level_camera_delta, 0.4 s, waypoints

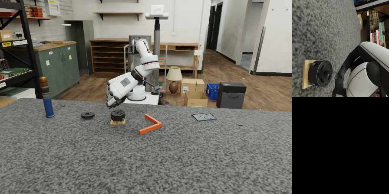R -166 402 901, -44 80 41, -65 3 -76, 1, tips 25 50 155, 26 79 157, 9 64 89, -14 61 79, -31 60 72. Base. Camera 487, 0 36 93, 100 -1 0

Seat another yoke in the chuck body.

R501501499504500503499t500507497i501494497m500500500r499500500l501499500
